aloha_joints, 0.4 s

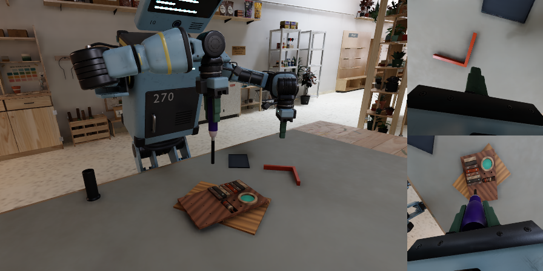R joints 115 21 -81 98 -84 98 -8, 458 -46 305, -1 3 -100, 100 -7 -1, 34. L joints 74 64 -58 115 76 -95 -84, 425 342 155, -1 0 -100, -77 64 1, 0. Torso joints 456. Base. Camera 1022 -445 472, -80 51 -31, 55 83 -3
[1.296, 1.124, -1.021, 2.003, 1.324, -1.651, -1.472, 0.00, 2.000, 0.359, -1.422, 1.709, -1.468, 1.708, -0.137, 0.31, 0.456, 0.000, 0.000, 0.000]

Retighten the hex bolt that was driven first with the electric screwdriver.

[1.295, 1.124, -1.021, 2.003, 1.324, -1.650, -1.472, 0.00, 2.001, 0.359, -1.421, 1.708, -1.467, 1.709, -0.136, 0.18, 0.456, 0.000, 0.000, 0.000]
